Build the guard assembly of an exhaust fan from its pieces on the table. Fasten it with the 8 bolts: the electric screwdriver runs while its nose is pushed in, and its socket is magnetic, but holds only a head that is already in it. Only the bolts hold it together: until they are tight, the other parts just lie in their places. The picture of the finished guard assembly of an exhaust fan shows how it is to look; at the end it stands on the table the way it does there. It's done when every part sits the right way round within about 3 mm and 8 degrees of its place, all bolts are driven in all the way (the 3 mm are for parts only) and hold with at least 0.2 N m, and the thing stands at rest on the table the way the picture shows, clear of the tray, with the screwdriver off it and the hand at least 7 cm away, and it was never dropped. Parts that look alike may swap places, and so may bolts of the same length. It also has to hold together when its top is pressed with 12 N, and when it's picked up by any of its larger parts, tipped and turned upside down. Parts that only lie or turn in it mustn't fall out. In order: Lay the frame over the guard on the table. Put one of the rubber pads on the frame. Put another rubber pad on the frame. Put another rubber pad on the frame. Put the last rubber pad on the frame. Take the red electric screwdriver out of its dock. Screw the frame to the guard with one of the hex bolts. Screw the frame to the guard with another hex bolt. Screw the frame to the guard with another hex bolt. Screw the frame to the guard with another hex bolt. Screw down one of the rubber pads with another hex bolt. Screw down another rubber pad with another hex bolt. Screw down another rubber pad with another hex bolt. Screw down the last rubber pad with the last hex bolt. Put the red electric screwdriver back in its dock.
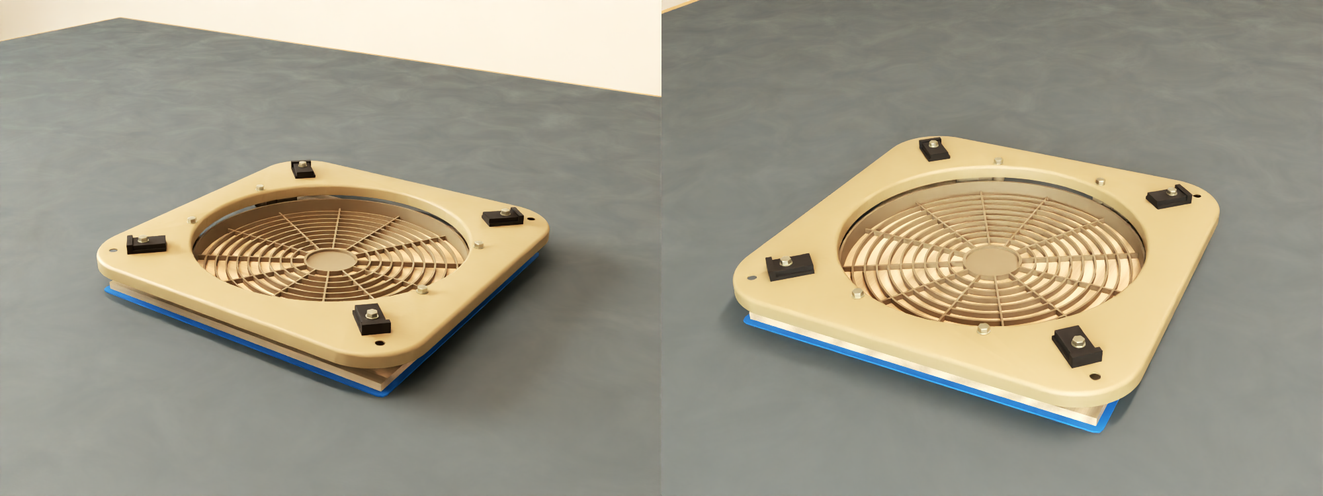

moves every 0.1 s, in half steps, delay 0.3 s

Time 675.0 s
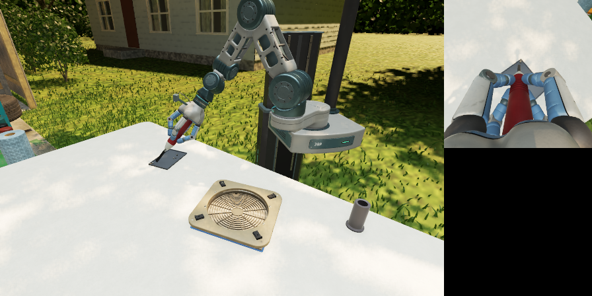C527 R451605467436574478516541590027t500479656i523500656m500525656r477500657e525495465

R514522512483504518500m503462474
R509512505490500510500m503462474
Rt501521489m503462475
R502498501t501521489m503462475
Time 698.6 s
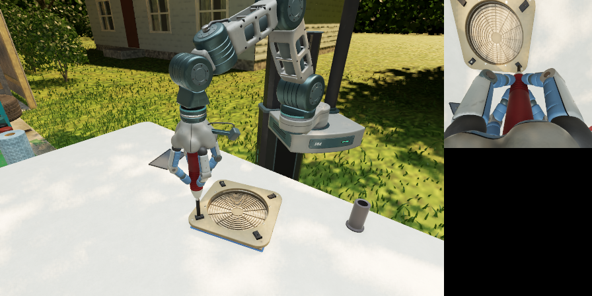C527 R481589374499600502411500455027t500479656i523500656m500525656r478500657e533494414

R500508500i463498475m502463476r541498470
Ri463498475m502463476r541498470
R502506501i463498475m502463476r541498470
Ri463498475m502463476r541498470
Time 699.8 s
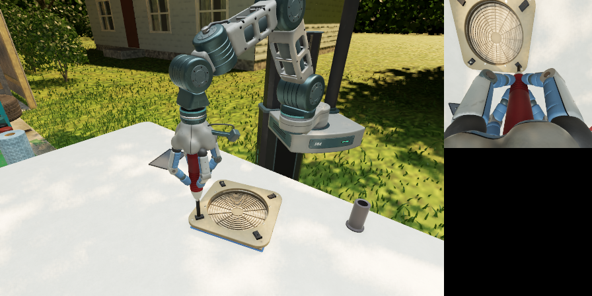C527 R481590374499600502411500455027t500479656i523500656m500525656r478500657e532494414

Ri463498475m502464477r540498471
Ri463498475m502464477r540498471
Ri463498475m502464477r540498471
Ri463498475m502464477r540498471
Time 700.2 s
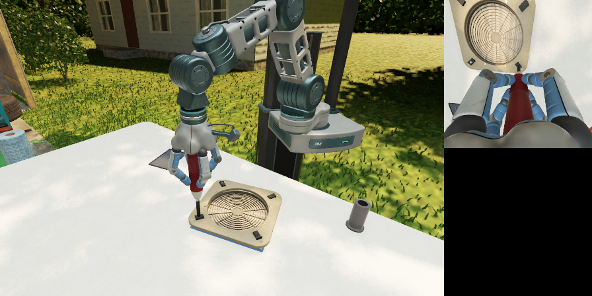C527 R481590374499600502411500455027t500479656i523500656m500525656r478500657e532494414

R502508501i463498475m502464477r540498471
Ri463498475m502464477r540498471
Ri463498475m502464477r540498471
Ri463498475m502464477r540498471
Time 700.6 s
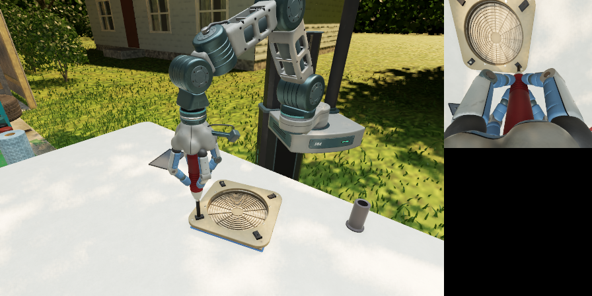C527 R481590374499600502411500455027t500479656i523500656m500525656r478500657e532494414

Ri463498475m502464477r540498471
R500508500i463498475m502464477r540498471
Ri463498475m502464477r540498471
Ri463498475m502464477r540498471
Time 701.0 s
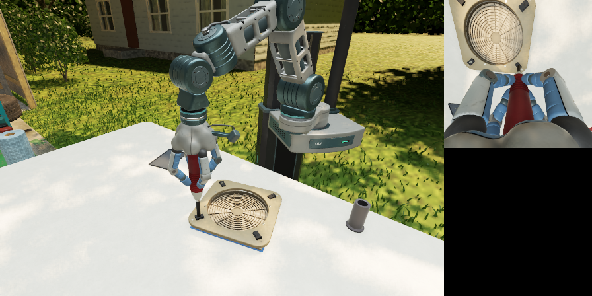C527 R481590374499600502411500455027t500479656i523500656m500525656r478500657e532494414

Ri463498475m502464477r540498471
Ri463498475m502464477r540498471
Ri463498475m502463477r540498471
Ri463498475m502464477r540498471
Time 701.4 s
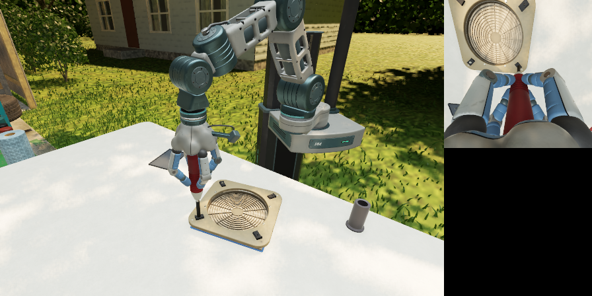C527 R481590374499600502411500455027t500479656i523500656m500525656r478500657e532494413

Ri463498475m502464477r540498471e512508486
Rt500520489i464498475m502464477r540498471
Rt500515493i471498482m502471484r533497479
Rt500509497i479497489m502480490r525497486
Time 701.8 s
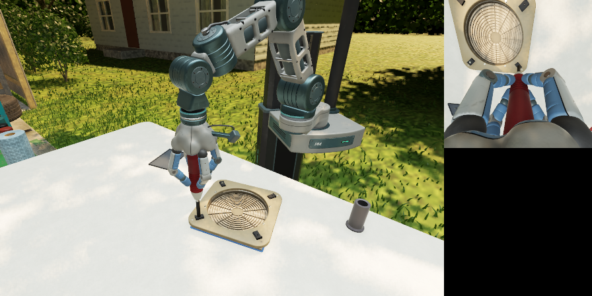C527 R481590374499600502411500455027t500479656i523500656m500525656r478500657e533495413

R499508502t500505498i485498493m502487494r518497490
Rt500503499i490498496m502491497r514498494
Rt500502499i493498497m502495498r510499496
Rt500501500i495498498m502496499r507499498
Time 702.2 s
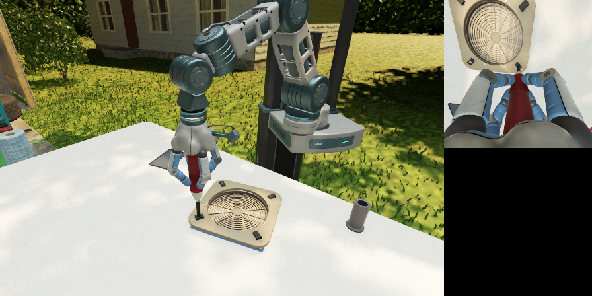C527 R481590374499600502411500455028t500479656i524500656m500525656r477500657e534495412

Ri496498499m502498499r506499498
Rt500501500i497499499m501498500r505499499
Rt500501500i498499500m501499500r504499499
Ri498499499m501499500
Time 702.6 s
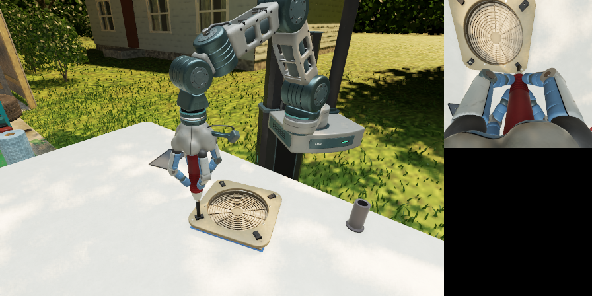C527 R481590374499600502411500455030t500478657i525500657m500527656r476500657e534495412

Ri498499500m501499500r503500499
Rt500500499i499499500m501499500
Ri499499500m501499500
Rm501499500
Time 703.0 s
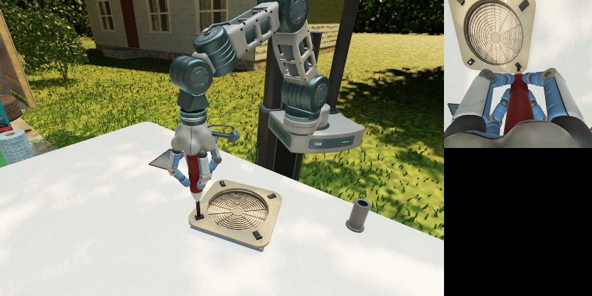C527 R481590374499600502411500455031t500478657i525500657m500528657r476500658e534495412

Rt500503499i494499497m501494498r507499497
Rt500512496i481499491m501481492r520499491
Rt500520489i468499481m501468482r533500480
R502508501t500525485i461499474m501462475r540500473
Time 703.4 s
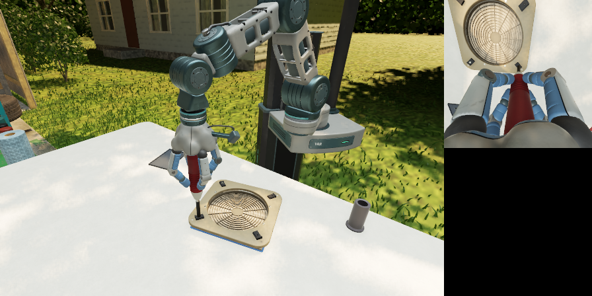C527 R481591374499600502411500455032t500477657i526500657m500528657r476500658e534495412

Rt500524486
Rm501462476
Rm501463476
Rm501463476
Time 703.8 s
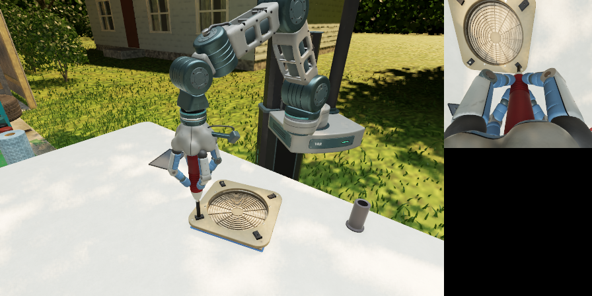C527 R481591374499600502411500455028t500480656i524500656m500526656r477500657e534495412

Rm501463476
Rm501463476
Rm501463476
Rt500523487m501462476
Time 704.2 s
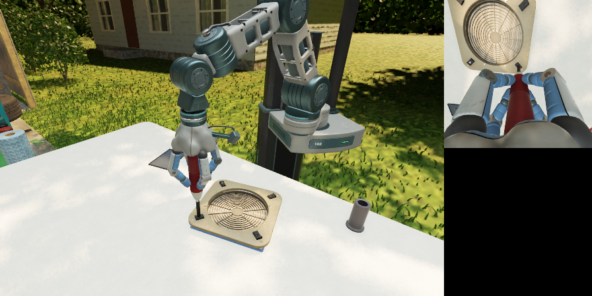C527 R481591374499600502411500455028t500480656i524500656m500526656r478500657e534495412

Rm501462476
Rm501462476
Rm501462476
Rm501462476
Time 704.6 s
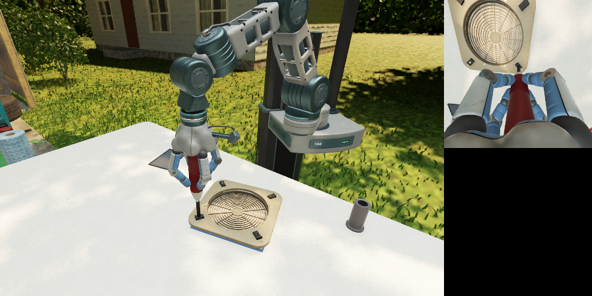C527 R481591374499600502411500455028t500480656i524500656m500526656r478500657e534495412

Rm501462476
Rm501462476
Rm501462476
Rm501462475
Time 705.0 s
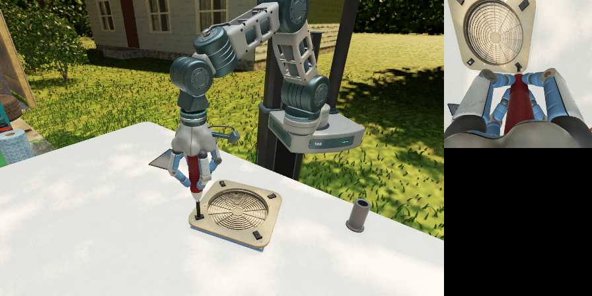C527 R481591374499600502411500455028t500480656i524500656m500526656r478500657e534495412

Rm501462475
Rm501462475r538500474
Rm501462475
Rm501462475
Rm501462475
Rm501462475
Rm501462475
Rm501462475
Rm501462475
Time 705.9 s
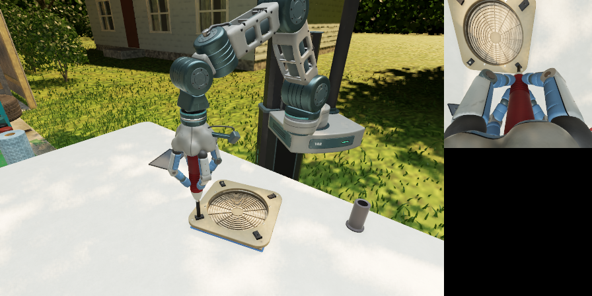C527 R481591374499600502411500455028t500480656i524500656m500526656r478500657e534495412

Rm501462475
Rm501462475
Rm501462475
Rt500522487m501462475
Rm501462475
Rm501462475
Rm502462475
Rm502462475
Rm502462474
Rm502462474
Rm502462474
Rm502462474
R500496504m502462474
R500474509501498498500m502462474
R491466529501496498500m502462474
R476470562500490500500m502462474
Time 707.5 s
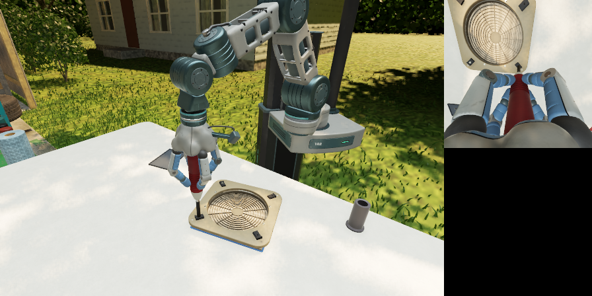C527 R481590374499600502411500455028t500480656i524500656m500526656r478500657e534495412

R462486589500486500500m502462474
R456496596500482500500m502462474
R460500597500482500500m502462474
R464498597500482500500m502462474
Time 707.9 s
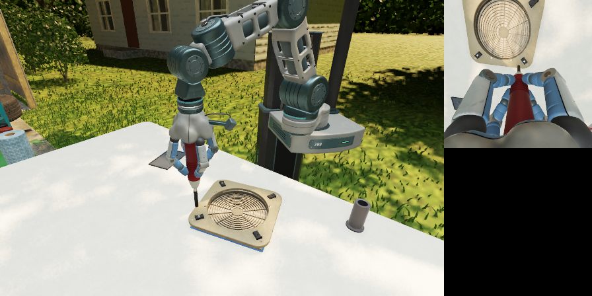C527 R477586385499600502414500449028t500480656i524500656m500526656r478500657e534492419

R467498596500482500500m502462474
R467500591500482500500t500522488m502462475
R466504590501482498500m502462475
R463504591501482498500m502462475
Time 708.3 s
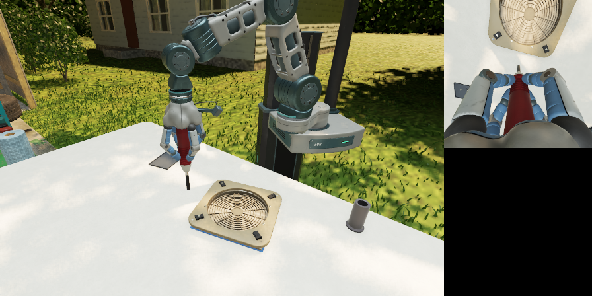C527 R469586403499600501420500440028t500480656i524500656m500526656r478500657e531491426

R460502592500484500500m502462474
R464500594500484500500m502462475
R464498597500482500500m502462475
R462500597500482500500m502462475
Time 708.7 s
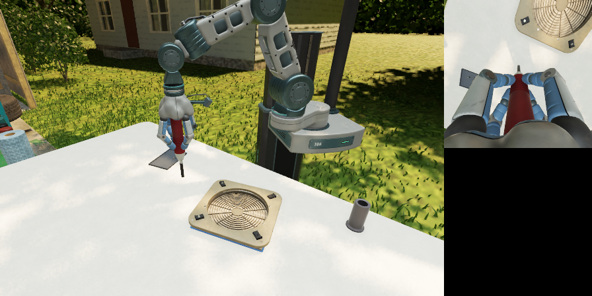C527 R461587424500600501430501429028t500480656i524500656m500526656r478500657e524491437

R458502596501482503500m502462474
R457500593501482503500m502462474r538501475
R458498591500484500500m502462474r538501475
R463498591500484500500m502462474r538501475
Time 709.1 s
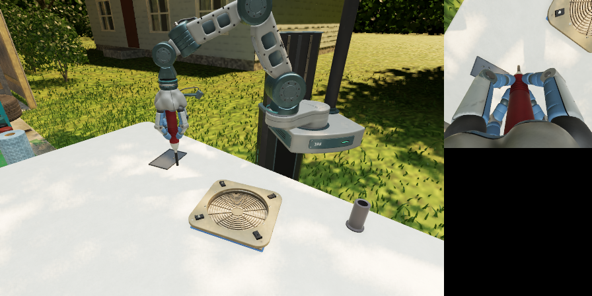C527 R454588442500600501438501421028t500480656i524500656m500526656r478500657e520491444

R469502583500484500500m502462474r538501474
R479508566502488501500m502462474r538501474
R485516542502492501500m502462474r538501475
R492520519m502462474r538501475
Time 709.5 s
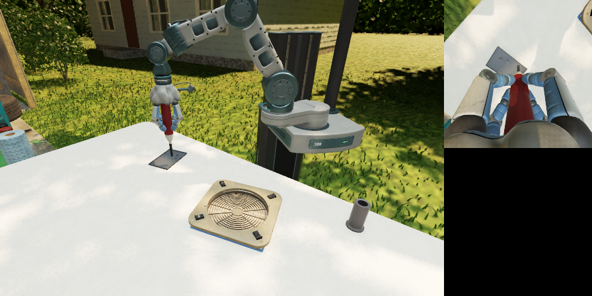C527 R445588463500600501450500413027t500480656i524500656m500526656r478500657e511494457

R499518506m502462474r538501475
R502514501m502462474r538501475
R502508501m502462474r538501475
R501504503m502462474r538501475
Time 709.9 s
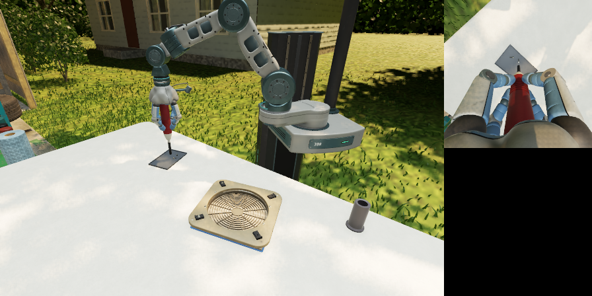C527 R442592469500600501453501412027t500480656i524500656m500526656r478500657e507496460

R502502501i461501474m502462474r538501475
Ri461501474m502462474r538501475
Ri462501474m502462474r538501475
Ri462501474m502461474r538501475
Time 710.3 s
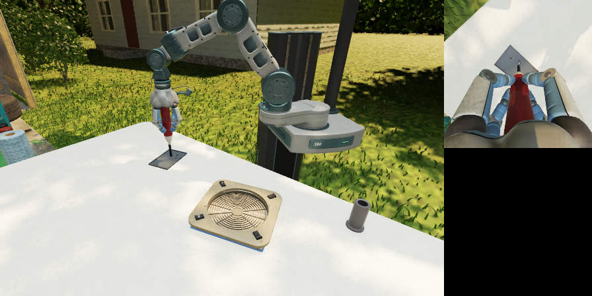C527 R443594469500600501453501412027t500480656i524500656m500526656r478500657e507497460

Ri462501474m502461474r538501475
Ri462501474m502461474r538501475
Ri462501474m502461474r538501475
Ri461501474m503461474r538501475
Ri461501474m503461474r538501475
Ri461501474m503461474r538501475
Ri461501474m503461474r538501475
Ri461501474m503461474r538501475
Ri461501474m503461474r538501475
Ri461501474m503461474r538501475
Ri461501474m503461474r538501475
Ri461501474m503461474r538501475
Ri461501474m503461474r538501475
Ri461501474m503461474r538501475
Rt501521489i461501474m503461474r538501475
Ri461501474m503461474r538501475
Ri461501473m503461473r538501475
Ri461501473m503461473r538501475
Ri461501473m503461473r538501475
Ri461501473m503461473r538501475
R502496501i461501473m503461473r538501475
R508498502i461501473m503461473r538501475
R517502502i461501473m503461473r538501475
R515504501i461501473m503461473r538501475
R506504501i461501473m503461473r538501475
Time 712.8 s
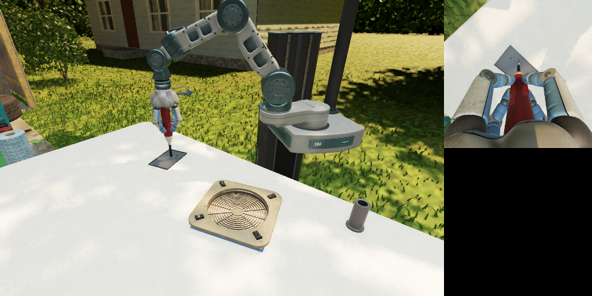C527 R443594469500600501453501412028t500480656i524500656m500526656r477500657e507497460

R502504501i461501473m503461473r538501475
Ri461501473m503461473r538501475
Ri461501473m503461473r538501475
R500498500i461501473m503461473r538501475
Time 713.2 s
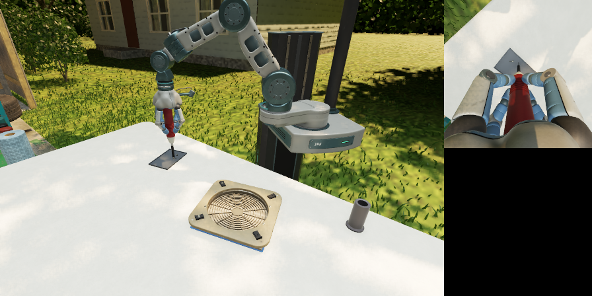C527 R445596469500600501453501412028t500480656i524500656m500526656r477500657e508496460

Ri461501473m503461473r538501475
Ri461501473m503461473r538501475
Ri461501473m503461473r538501475
Ri461501473m503461473r538501475
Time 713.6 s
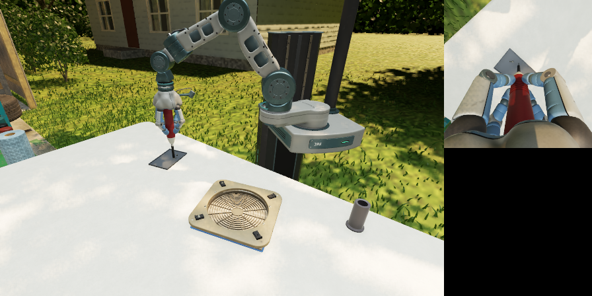C527 R445596469500600501453501412028t500480656i524500656m500526656r477500657e508496460

Rt501521489i461501473m503461473r538501476
Rt501521489i461501473m503461473r537501476
R502500501t501521489i461501473m503461473r537501476
Rt501521489i461501473m503461473r538501475
R495500497500508500500t501521489i461501473m503461473r538501475
R481500490500522500500t501521489i461501473m503461473r537501476
R468500483500532500500t501521489i461501473m503461473r537501476
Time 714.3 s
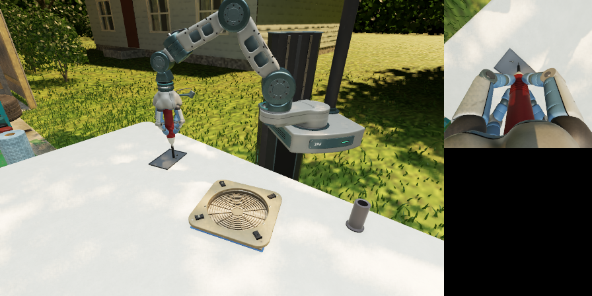C527 R445596469500600501453501412028t500480656i524500656m500526656r477500657e508496460

R463500480499538502500t501521489i461501473m503461473r537501476
R463498480499538502500t501521489i461501473m503461473r537501476
R465498481500538500500t501521489i461501473m503461473r537501476
R464500483500538500500t501521489i461501473m503461473r537501476
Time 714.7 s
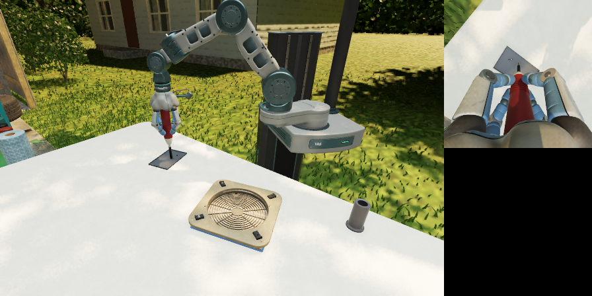C527 R441597467500600501439501421028t500480656i524500656m500526656r477500657e504499459

R464500483499538502500t501521489i461501473m503461473r537501476
R464498483499538502500t501521489i461501473m503461473r537501476
R464498483499538502500t501521489i461501473m503461473r537501476
R471498487499550502500t501521489i461501473m503461473r537501476
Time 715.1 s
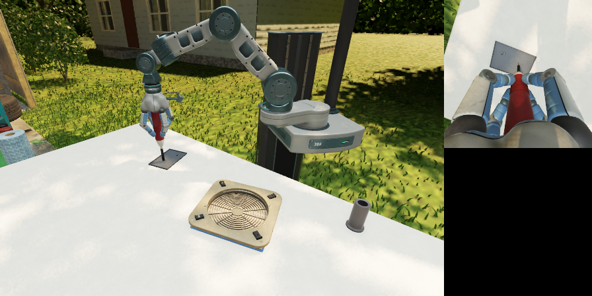C527 R433597463501600502419501441028t500479656i524500656m500526656r477500657e499504457

R485500494499572502500t501521489i461501473m503461473r537501476
R496498498500590500500t501521489i461501473m503461473r537501476
R501498498500596500500t501521489i461501473m503461473r537501476
R499498497499598502500t501521489i461501473m503461473r537501476
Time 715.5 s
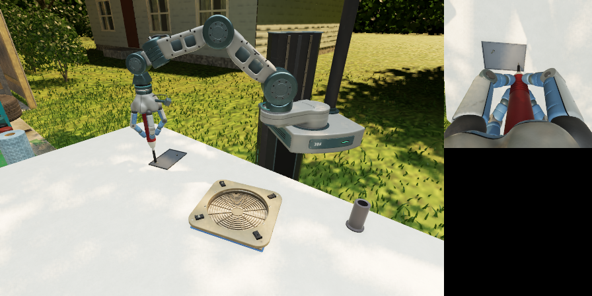C527 R427597460501600501404501471028t500480656i524500656m500526656r477500657e495509456

R500498500501598503500t501521489i461501473m503461473r537501476
R500500500500598500500t501521489i461501473m503461473r537501476
R500498500500598500500t501521489i461501472m503461472r537501475
R500498500500598500500t501521489i461501472m503461472r537501475
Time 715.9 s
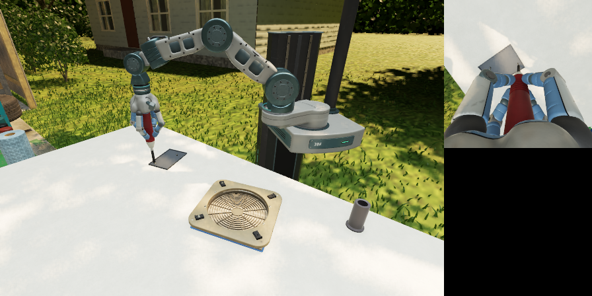C527 R426597460501600501405501530028t500480656i524500656m500526656r477500657e495510455

R500500500500598500500t501521489i461501472m503461472r537501475
R499498497500598500500t501521489i461501473m503461473r537501476
R500498500500598500500t501521489i461501473m503461473r537501476
R498500499500598500500t501521489i461501472m503461472r537501476
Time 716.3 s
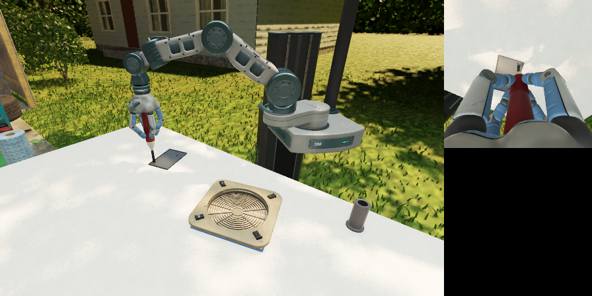C527 R426597460501600500455500589027t500480656i524500656m500526656r477500657e495512454

R499498502500598500500t501521489i461501472m503461472r537501476
R499498502500598500500i461501472m503461472r537501476
R500498500502598501500i461501472m503461472r537501476
R498500499502580501500i461501472m503461472r537501476
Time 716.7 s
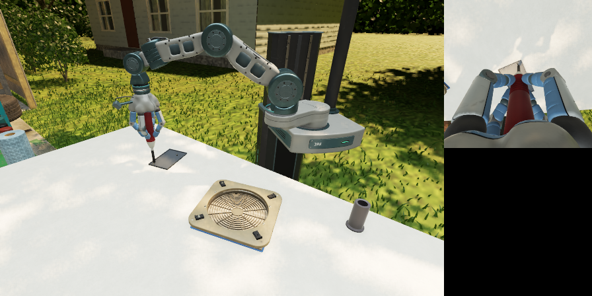C527 R426597460502600499524500597027t500480656i524500656m500526656r477500657e495514453

R496498500500542500500i461501472m503461472r537501476
R494498499500512500500i461501472m503461472r537501476
Rt501520489i461501472m503461472r537501476
Rt501520489i461501472m503461472r537501476
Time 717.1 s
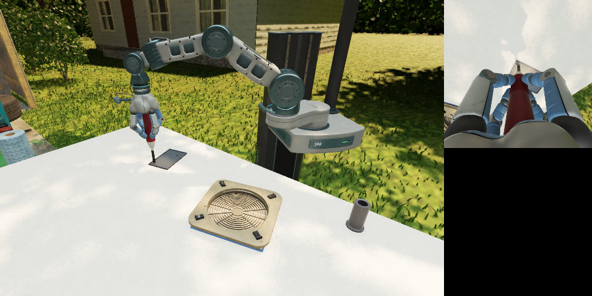C527 R426597460501600499573500568027t500480656i524500656m500526656r477500657e495515453

Rt501520489i461501472m503461472r537501476
Rt501520489i461501472m503461472r537501476
Rt501520489i461501472m503461472r537501476
Rt501520489i461501472m503461472r537501476
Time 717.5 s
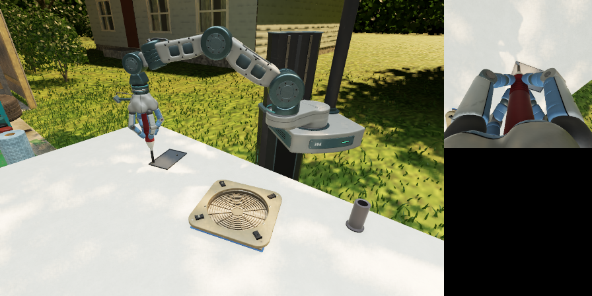C527 R425597459501600499577500564027t500479656i524500656m500526656r477500657e494515453

Rt501520489i461501472m503461472r537501476
Rt501520489i461501472m503461472r537501476
Rt501520489i460501472m503461472r537501476
Rt501520489i460501472m503461472r537501476
Rt501520489i460501472m503461472r537501476
Rt501520489i460501472m503461472r537502476
Rt501520489i460501472m503460472r537502476
Rt501520489i460501472m503460472r537502476
Rt501520489i460501472m503460472r537502476
Rt501520489i460501472m503460472r537502476
Rt501520489i460501472m503460472r537502476
R499498497500510500500t501520489i460501472m503460472r537502476
R497498496500526500500t501520489i460501472m503460472r537502476
R497500496499544502500t501520489i460501472m503460472r537502476
R500498500499560502500i460501472m503460472r537502476
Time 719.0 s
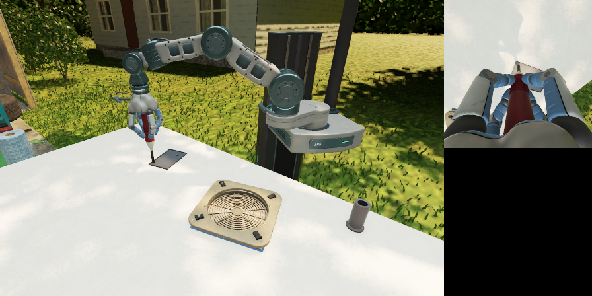C527 R425597459501600499577500564027t500479656i524500656m500526656r477500657e494515453

R501498498500550500500t501520490i460501472m503460472r537502476
R500498500500526500500i460501472m503460472r537502476
Rt501520489i460501472m503460472r537502476
Rt501520489i460501472m503460472r537502476
